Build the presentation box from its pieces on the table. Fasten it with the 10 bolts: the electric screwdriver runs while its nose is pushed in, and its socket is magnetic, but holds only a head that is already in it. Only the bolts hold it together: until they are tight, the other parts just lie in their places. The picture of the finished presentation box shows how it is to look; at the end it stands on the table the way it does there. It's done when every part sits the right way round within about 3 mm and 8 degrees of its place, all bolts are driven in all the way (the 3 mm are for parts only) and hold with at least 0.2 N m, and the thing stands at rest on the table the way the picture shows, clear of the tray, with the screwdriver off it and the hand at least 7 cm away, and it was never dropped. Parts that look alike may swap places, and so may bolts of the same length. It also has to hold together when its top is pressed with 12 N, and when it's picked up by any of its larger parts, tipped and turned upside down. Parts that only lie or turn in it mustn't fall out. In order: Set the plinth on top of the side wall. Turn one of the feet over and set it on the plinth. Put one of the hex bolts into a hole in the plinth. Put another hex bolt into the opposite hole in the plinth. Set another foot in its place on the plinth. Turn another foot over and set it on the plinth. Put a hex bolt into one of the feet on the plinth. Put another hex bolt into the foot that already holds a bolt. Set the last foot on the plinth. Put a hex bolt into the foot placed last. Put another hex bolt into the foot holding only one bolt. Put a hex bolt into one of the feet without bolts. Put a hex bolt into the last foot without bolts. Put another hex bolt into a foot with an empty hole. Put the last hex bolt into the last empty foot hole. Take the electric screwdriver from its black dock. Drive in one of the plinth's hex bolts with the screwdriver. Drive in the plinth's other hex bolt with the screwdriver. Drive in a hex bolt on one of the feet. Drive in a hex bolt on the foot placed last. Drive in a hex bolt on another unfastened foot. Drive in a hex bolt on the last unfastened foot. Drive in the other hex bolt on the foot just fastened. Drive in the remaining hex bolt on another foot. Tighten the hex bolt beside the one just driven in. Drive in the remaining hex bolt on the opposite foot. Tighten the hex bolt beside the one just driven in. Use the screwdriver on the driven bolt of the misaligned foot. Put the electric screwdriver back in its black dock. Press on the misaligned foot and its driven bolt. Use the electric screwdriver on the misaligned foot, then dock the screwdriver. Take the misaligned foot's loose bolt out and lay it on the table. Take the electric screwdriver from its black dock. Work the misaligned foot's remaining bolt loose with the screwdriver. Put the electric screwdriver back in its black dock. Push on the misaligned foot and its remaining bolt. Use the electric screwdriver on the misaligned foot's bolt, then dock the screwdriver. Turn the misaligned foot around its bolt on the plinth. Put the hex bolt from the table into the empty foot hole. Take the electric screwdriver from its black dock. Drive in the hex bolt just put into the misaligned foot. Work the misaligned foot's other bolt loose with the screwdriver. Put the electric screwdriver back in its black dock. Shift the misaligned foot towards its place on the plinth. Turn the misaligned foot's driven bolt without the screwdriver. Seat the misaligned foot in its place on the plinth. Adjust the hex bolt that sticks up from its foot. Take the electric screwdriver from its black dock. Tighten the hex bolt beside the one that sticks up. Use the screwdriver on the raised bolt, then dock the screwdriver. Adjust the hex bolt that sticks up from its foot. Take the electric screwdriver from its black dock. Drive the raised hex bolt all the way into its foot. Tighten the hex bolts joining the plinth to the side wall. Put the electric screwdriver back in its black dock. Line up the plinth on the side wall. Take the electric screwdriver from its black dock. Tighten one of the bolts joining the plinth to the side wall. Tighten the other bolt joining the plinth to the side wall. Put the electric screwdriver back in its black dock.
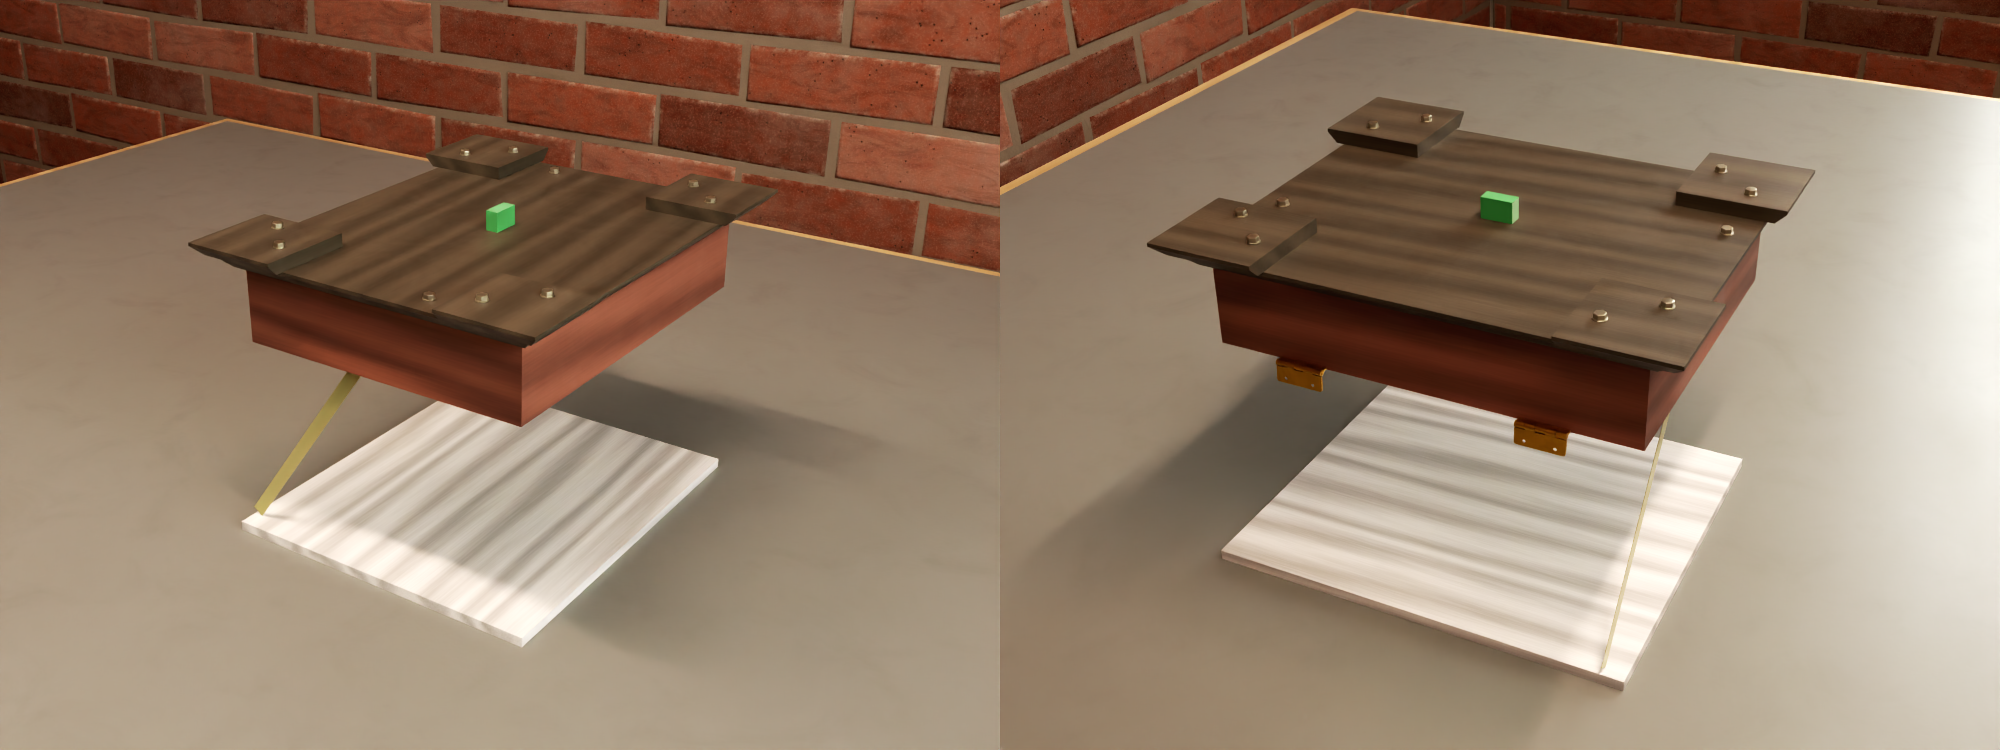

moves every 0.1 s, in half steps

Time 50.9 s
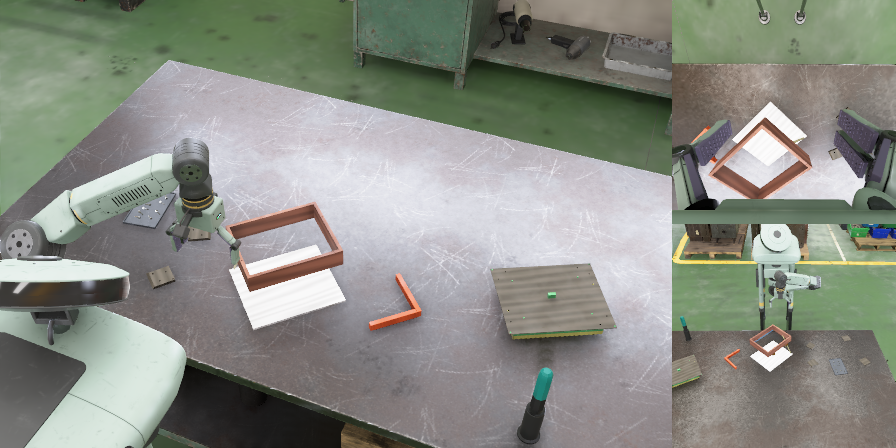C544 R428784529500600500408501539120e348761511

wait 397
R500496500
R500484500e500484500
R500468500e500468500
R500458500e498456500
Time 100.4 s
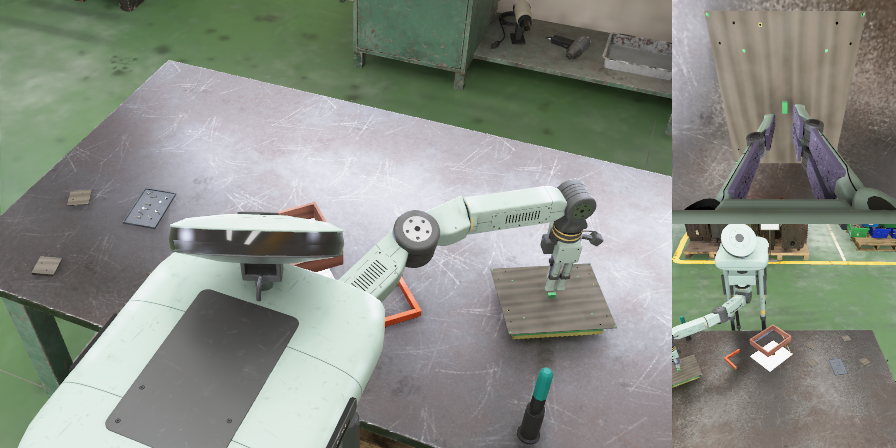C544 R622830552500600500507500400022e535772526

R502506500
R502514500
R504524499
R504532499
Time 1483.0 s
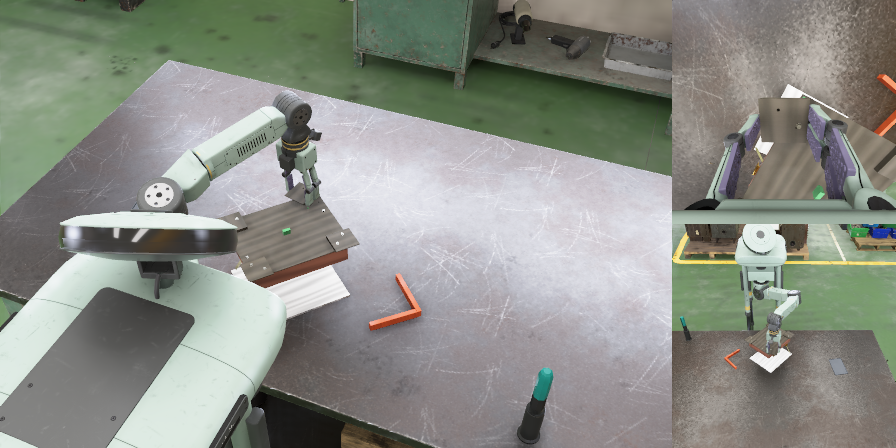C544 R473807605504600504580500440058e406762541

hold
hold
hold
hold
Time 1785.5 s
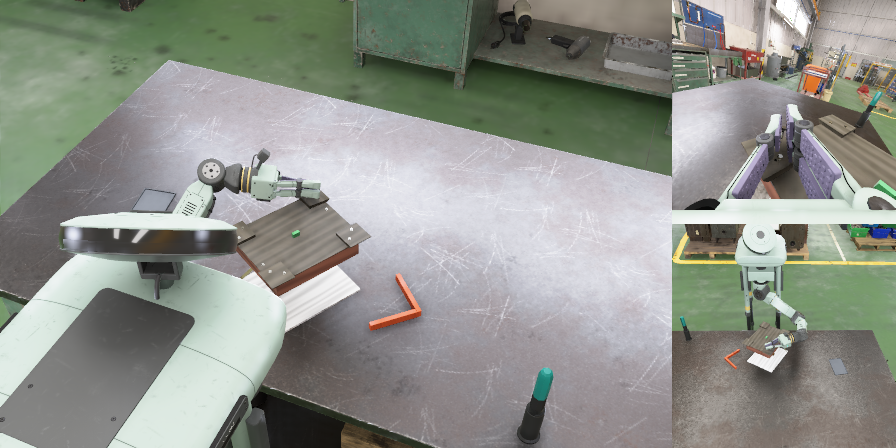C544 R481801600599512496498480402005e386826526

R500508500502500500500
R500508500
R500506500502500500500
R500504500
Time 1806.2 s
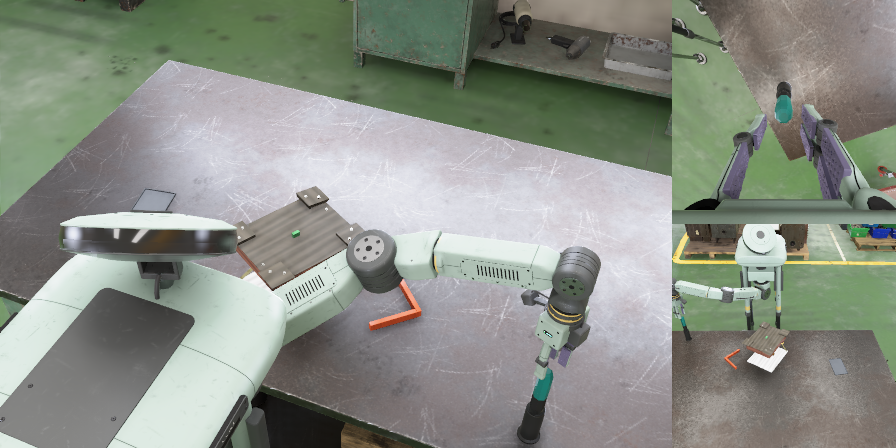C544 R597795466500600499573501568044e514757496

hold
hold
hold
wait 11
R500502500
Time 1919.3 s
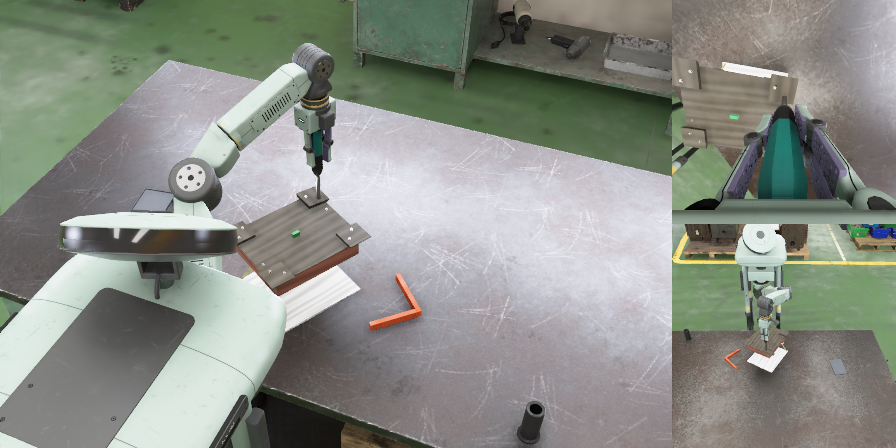C544 R484776600500600498570501571027e425748540

hold
hold
hold
hold
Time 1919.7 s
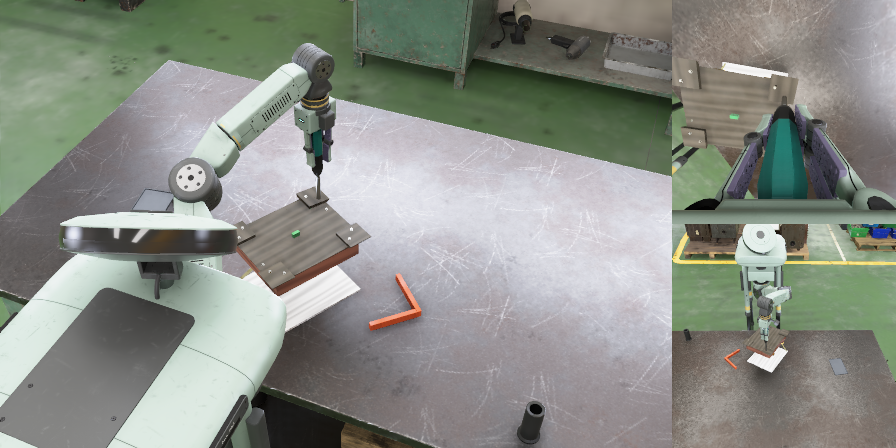C544 R484776600500600498570501571027e425748540

hold
R500504500
R500512500
hold
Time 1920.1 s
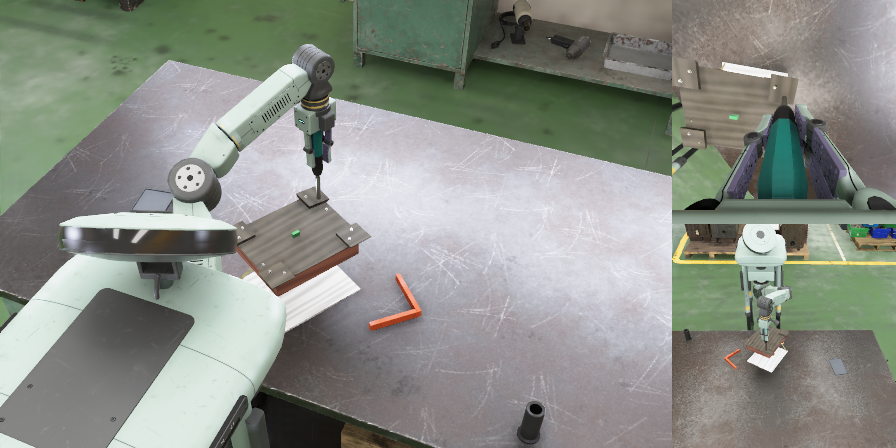C544 R484776600500600499570501571027e425748540

R498498502
R498490502
R500498500
hold
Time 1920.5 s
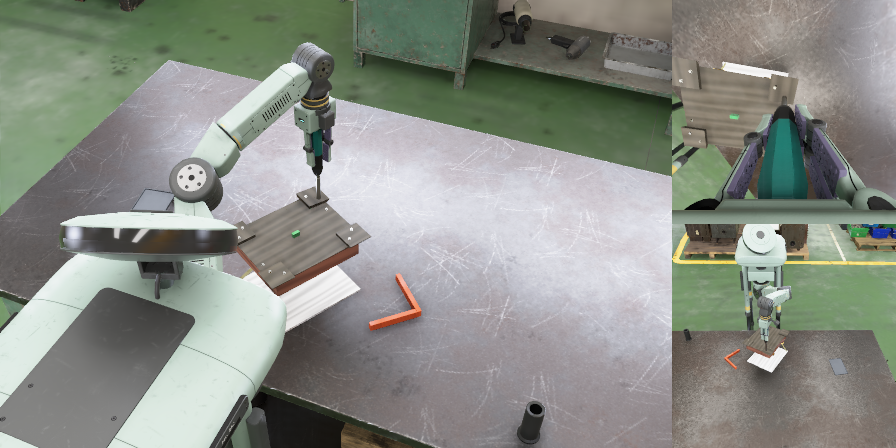C544 R484776600500600498570501571027e425748540

hold
hold
hold
hold
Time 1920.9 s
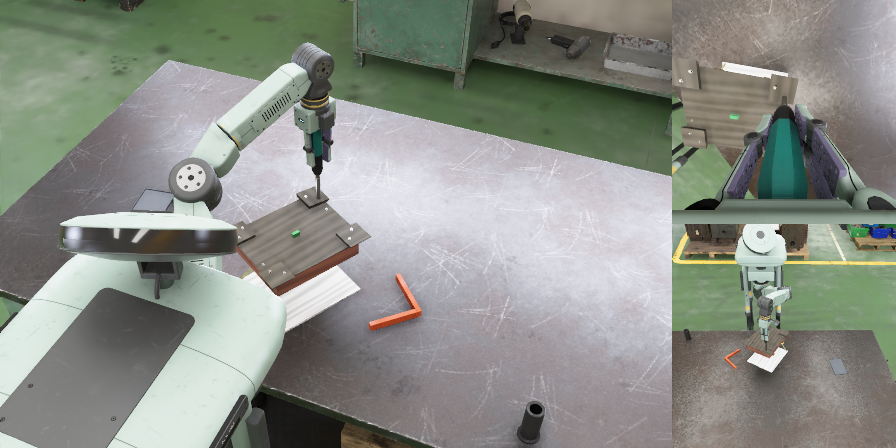C544 R484776600500600498570501571027e425748540

hold
hold
hold
hold
hold
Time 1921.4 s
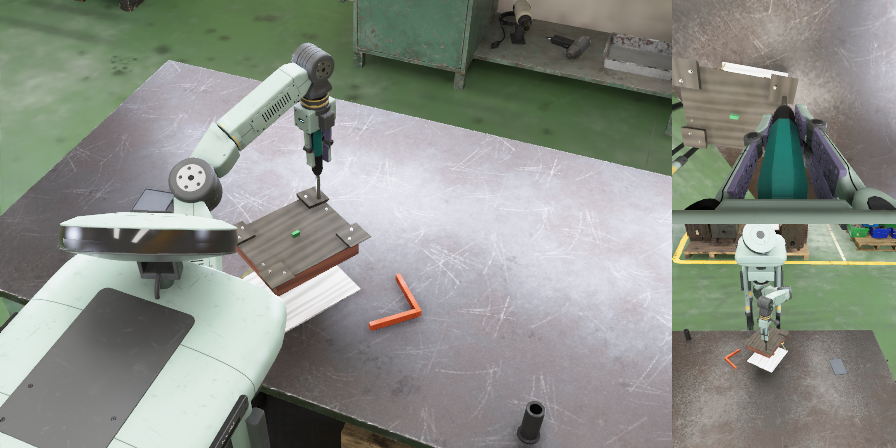C544 R484776600500600498570501571027e425748540

hold
hold
hold
hold
hold
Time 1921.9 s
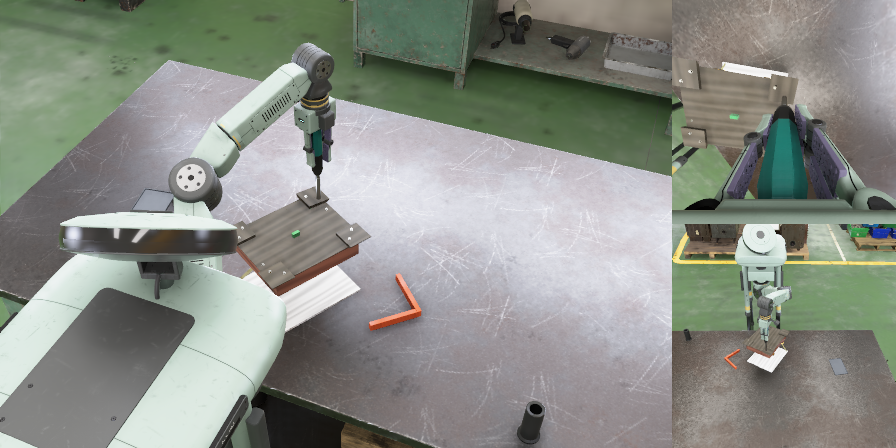C544 R484776600500600498570501571027e425748540

hold
hold
hold
hold
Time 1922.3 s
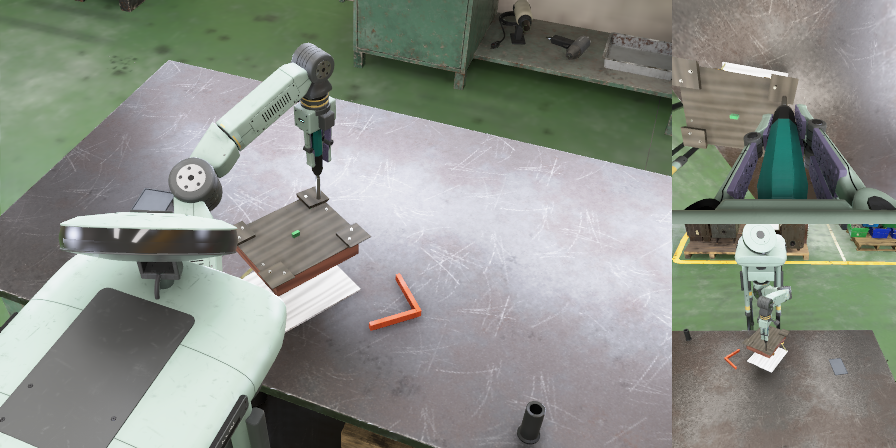C544 R484776600500600498570501571027e425748540

hold
hold
hold
hold
hold
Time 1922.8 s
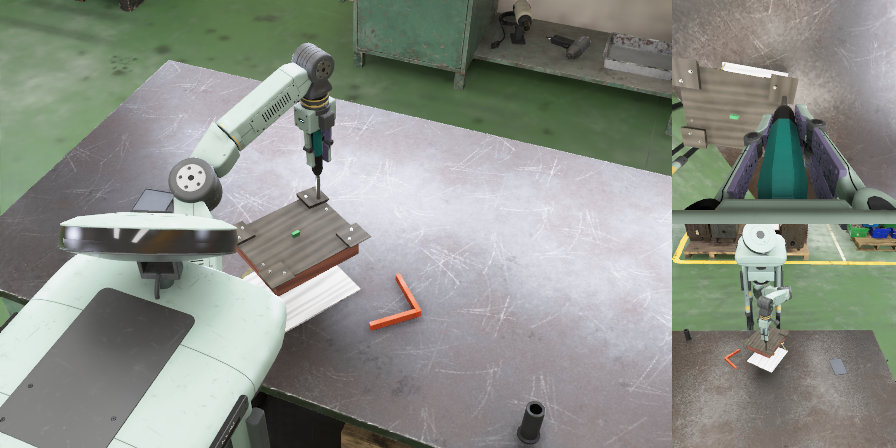C544 R484776600500600498570501571027e425748540

hold
hold
hold
hold
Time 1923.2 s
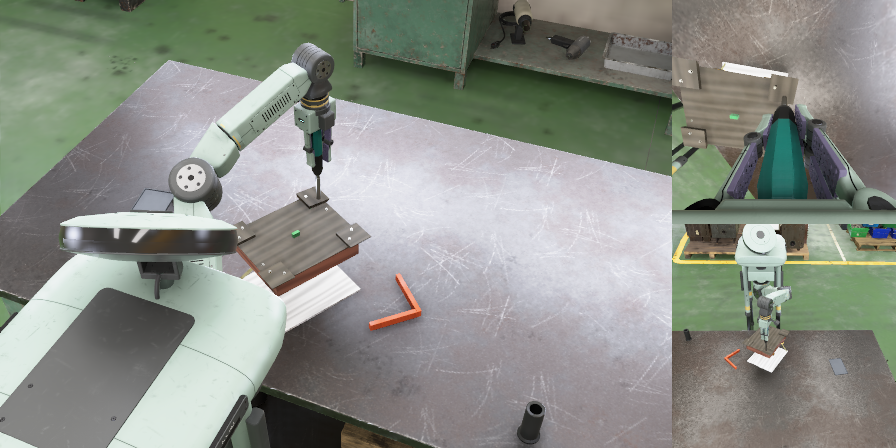C544 R484776600500600498570501571027e425748540

hold
hold
hold
hold
hold
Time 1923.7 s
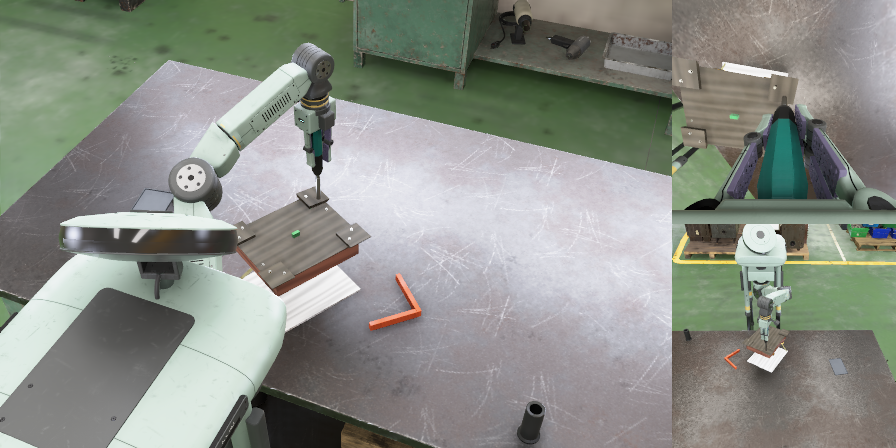C544 R484776600500600498570501571027e425748540

hold
hold
hold
hold
hold
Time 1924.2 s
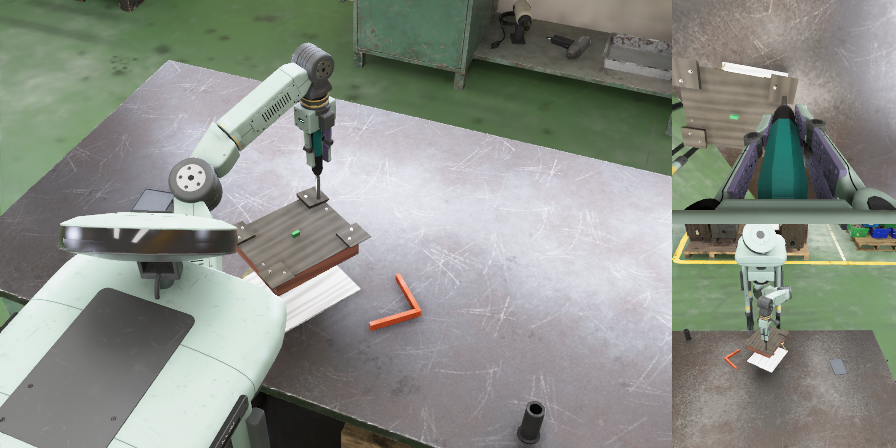C544 R484776600500600498570501571027e425748540

hold
hold
hold
hold
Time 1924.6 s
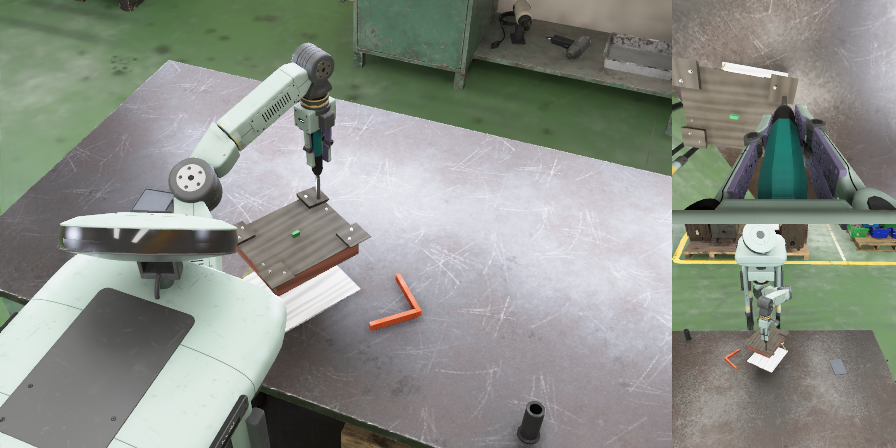C544 R484776600500600498570501571027e425748540

hold
hold
R500500500
R500508500
R500516500
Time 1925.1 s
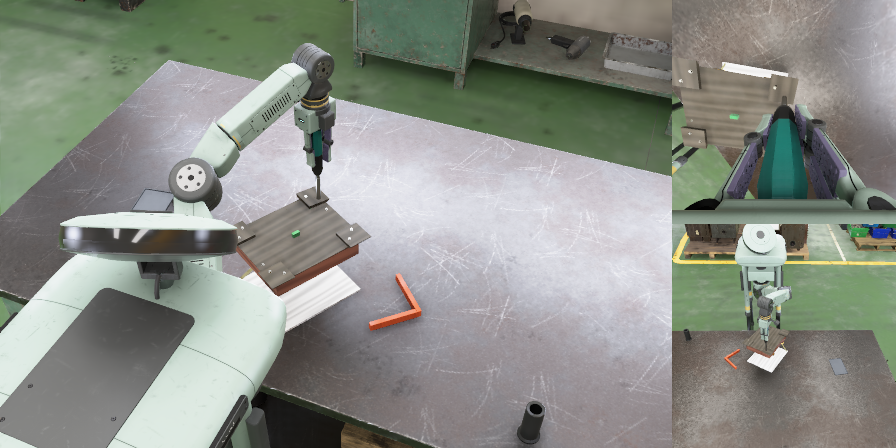C544 R484776600500600499570501571027e425748540

R500514500
R500504500
R500496502
R500492502
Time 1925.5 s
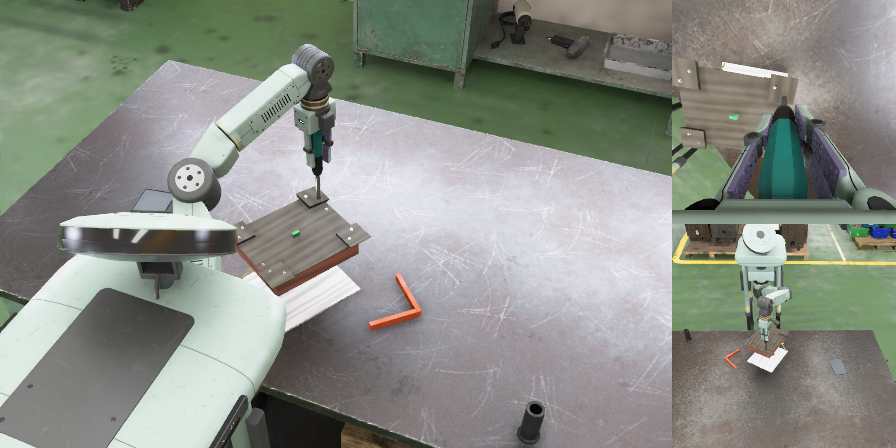C544 R484776600500600499570501571027e425748540

hold
R500498500
hold
hold
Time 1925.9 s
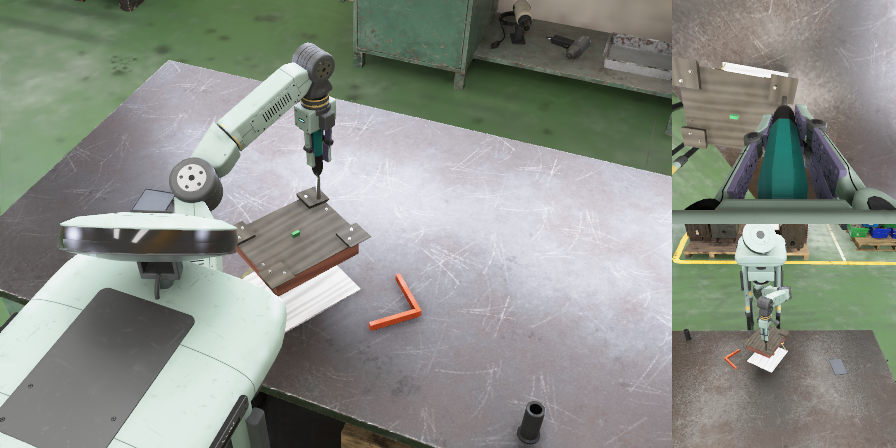C544 R484776600500600498570501571027e425748540

hold
hold
hold
hold
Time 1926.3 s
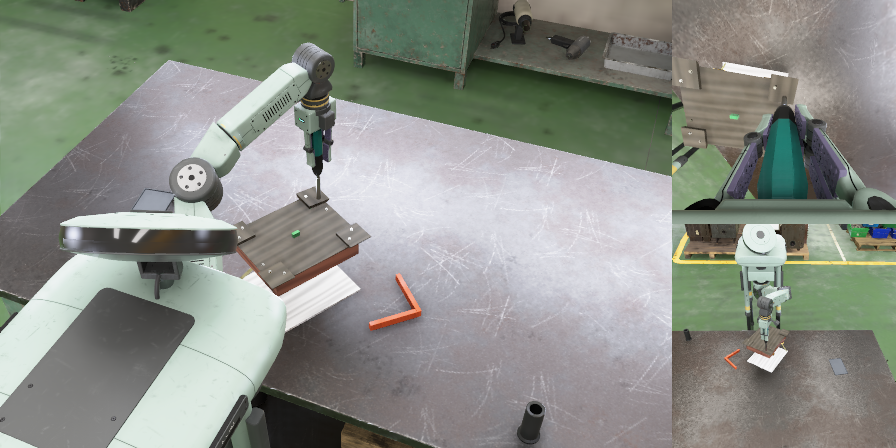C544 R484776600500600498570501571027e425748540

hold
hold
hold
hold
hold
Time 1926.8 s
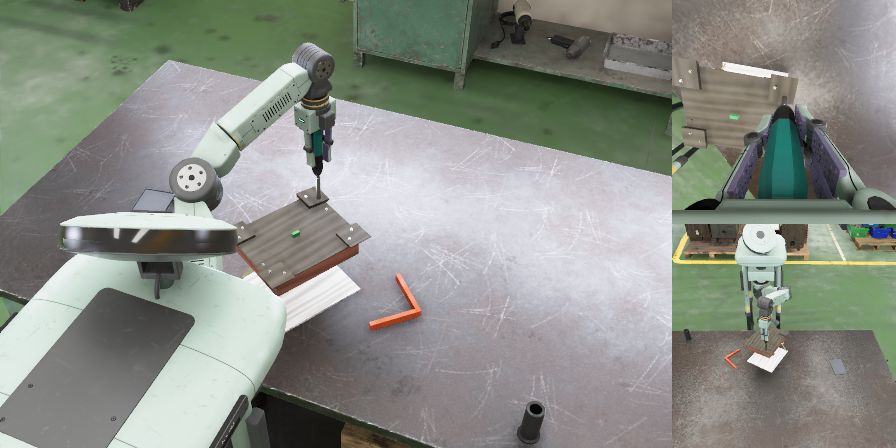C544 R484776600500600498570501571027e425748540

hold
R500502500
R500512500
R500516500
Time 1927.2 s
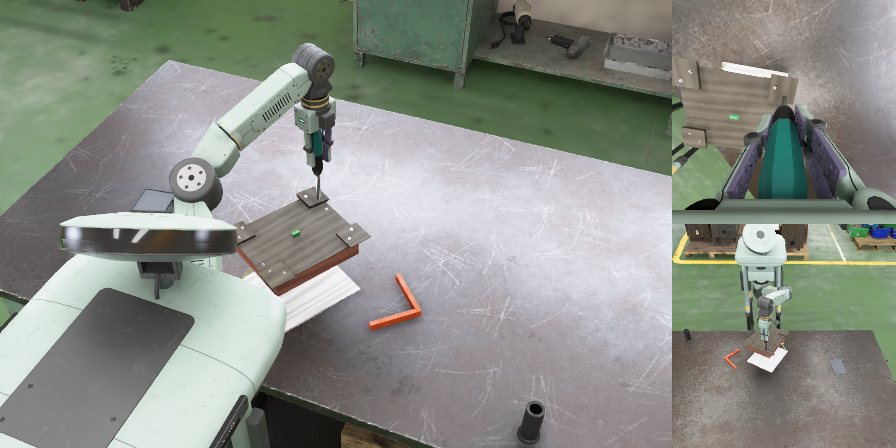C544 R484776600500600498570501571027e425748541

R500510500
R500500500
R500494500
R500492500
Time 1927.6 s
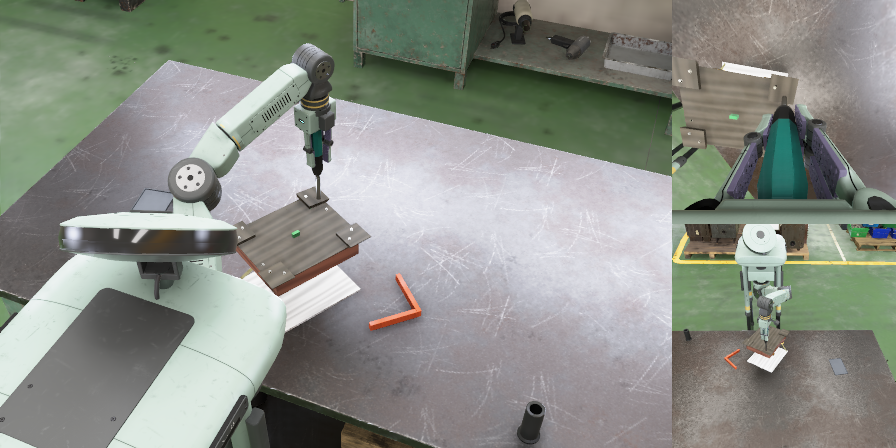C544 R484776600500600499570501572027e425748540

R500496500
R500498500
hold
hold
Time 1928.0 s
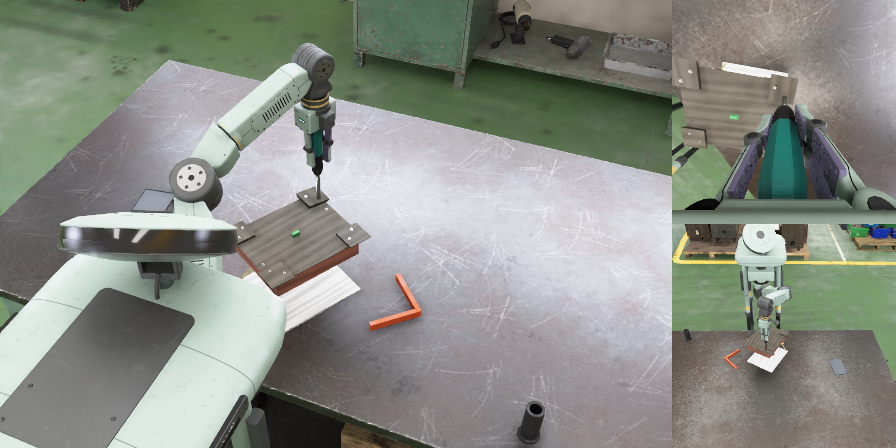C544 R484776600500600498570501571027e425748540

hold
hold
hold
hold
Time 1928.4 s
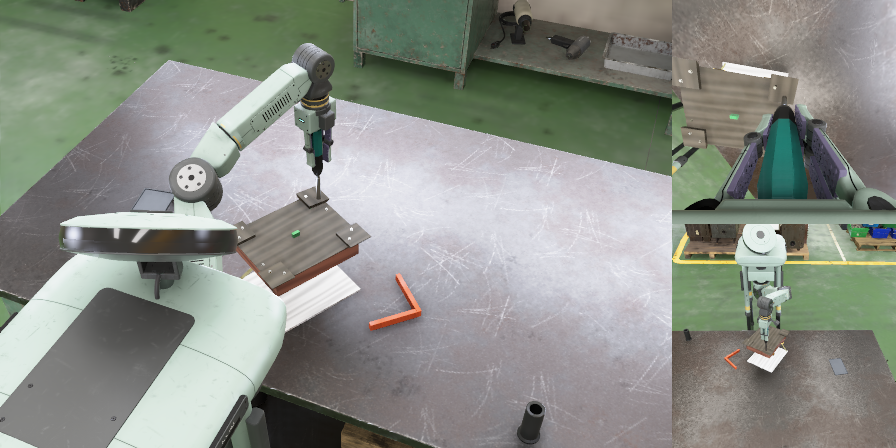C544 R484776600500600498570501571027e425748540

hold
hold
hold
hold
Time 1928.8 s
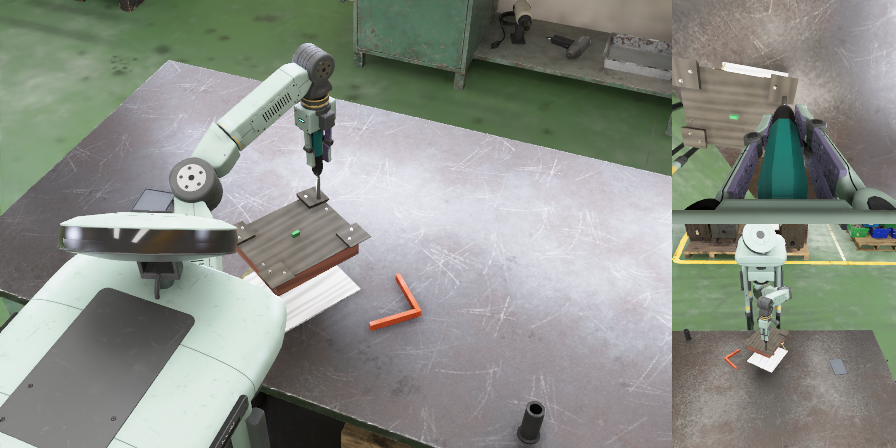C544 R484776600500600498570501571027e425748540

hold
R500506500
R500514500
R500514500
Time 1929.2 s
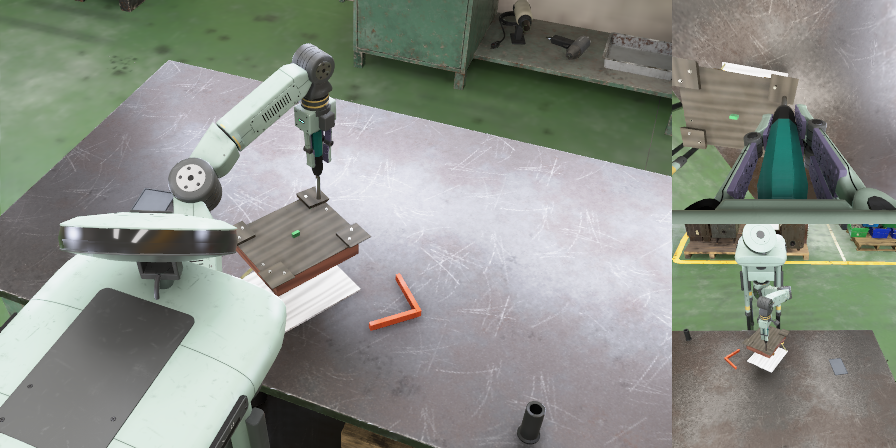C544 R484776600500600499570501571027e425748541

R500508500
R500498500
R500490500
hold
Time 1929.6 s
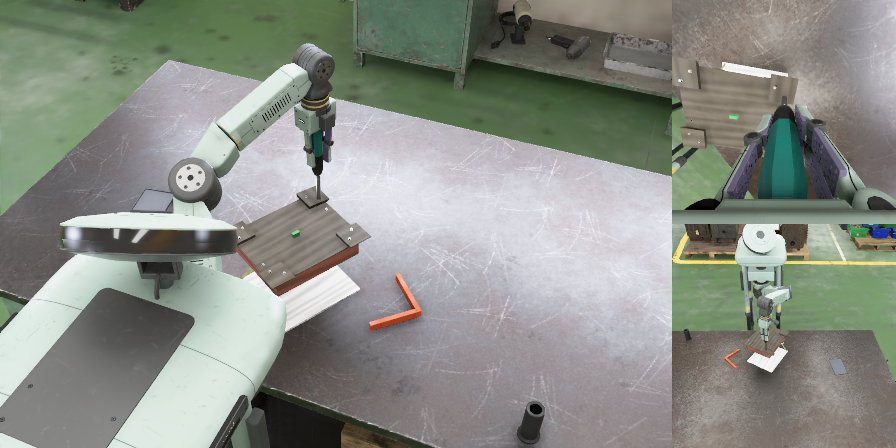C544 R484776600500600499570501572027e425748540

R498498500
hold
hold
hold
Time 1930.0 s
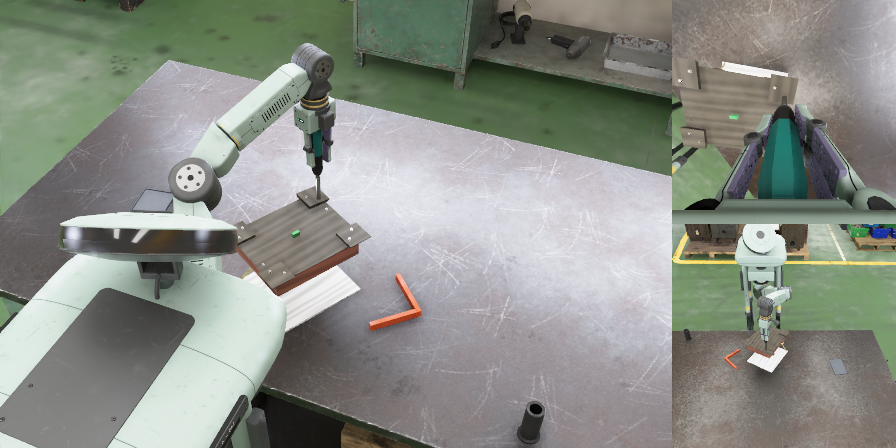C544 R484776600500600498570501571027e425748540

hold
hold
hold
hold
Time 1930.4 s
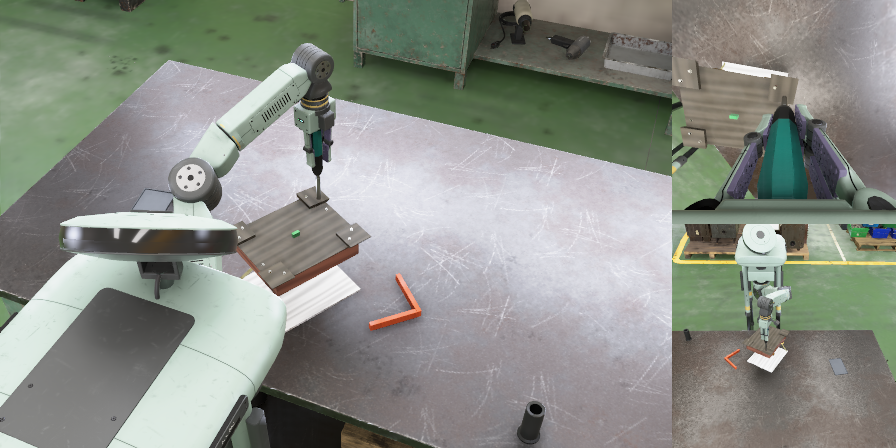C544 R484776600500600498570501571027e425748540

hold
hold
hold
hold
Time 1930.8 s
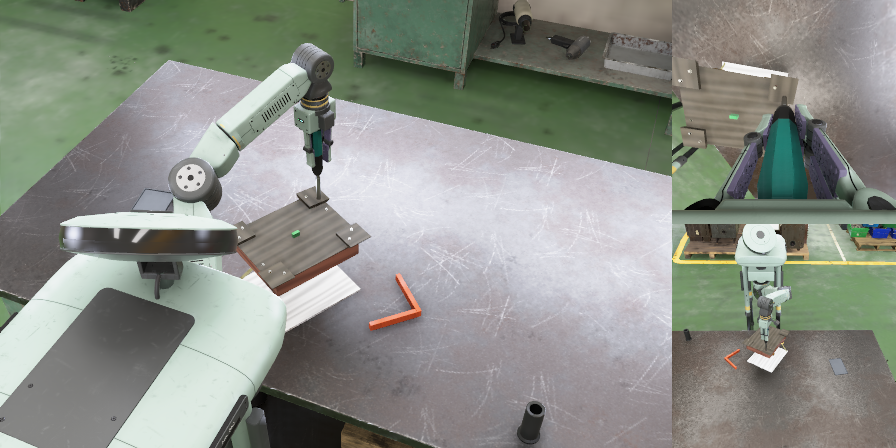C544 R484776600500600498570501571027e425748540

hold
hold
hold
hold
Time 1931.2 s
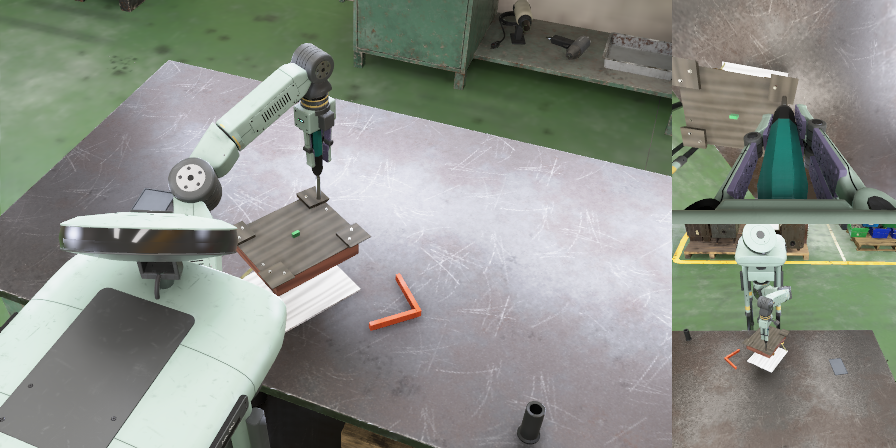C544 R484776600500600498570501571027e425748540

hold
hold
hold
hold
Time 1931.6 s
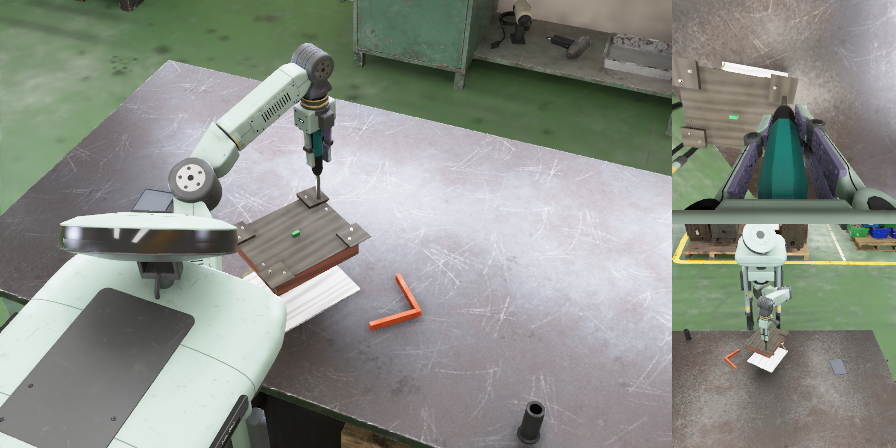C544 R484776600500600498570501571027e425748540

hold
hold
hold
hold
